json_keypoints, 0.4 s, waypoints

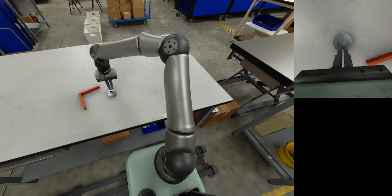R 515 235 41, -8 1 -100, -1 100 1, 6. Base. Camera 4 131 549, 58 -15 -80, -25 -97 0
{"arm": {"points": [524.5, 234.6, 160.2, 515.3, 222.3, 40.5, 515.0, 248.4, 40.7]}, "base": [0.0, 0.0, 0.000]}

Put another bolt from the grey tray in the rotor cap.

{"arm": {"points": [525.0, 234.5, 153.8, 515.0, 225.0, 34.2, 514.8, 245.0, 34.3]}, "base": [0.1, 0.2, 0.000]}
